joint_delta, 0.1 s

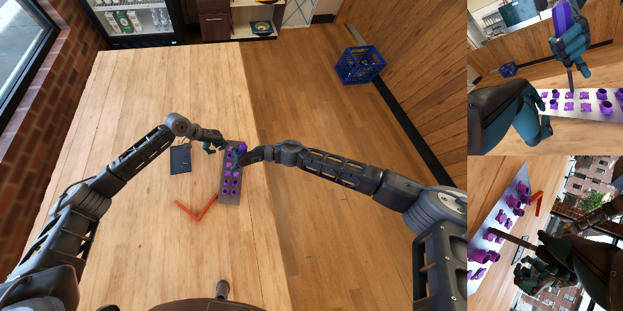R joints 72 39 -102 95 -5 28 -11, 506 49 137, 59 75 -29, -79 62 0, 0, tips 66 95 79, 21 30 72, 5 27 64, -12 29 63. L joints 39 38 -49 91 79 -64 -22, 521 117 60, -22 -13 -97, -53 85 0, 3, tips 18 -34 106, 18 -60 108, 7 -43 74, -10 -40 66. Torso joints 324. Base. Head 7 66. Camera 220 7 705, 41 5 -91, 12 -99 0

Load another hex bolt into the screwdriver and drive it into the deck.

R504499497500499498504500t498501501i500500495m500503496r500503496 Lt500500500i500500500m500500500r500499500 B500500500
